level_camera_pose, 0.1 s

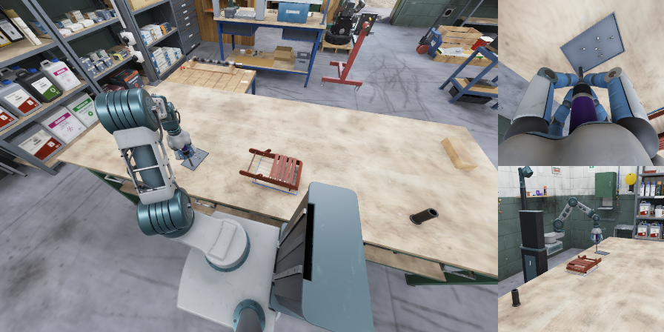R -324 661 557, 1 100 3, 98 -1 -21, 20, tips 0 -19 155, 20 0 156, 0 19 156, -20 0 154. Base. Head -75 54. Camera 778, 0 81 59, 100 0 0
R419665389501600503598499479020t500500500i500500500m500500500r500500500 B500500500 E500500

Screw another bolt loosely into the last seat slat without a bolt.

R417664389501600503598499479005t501520489i459501468m504461470r536502474
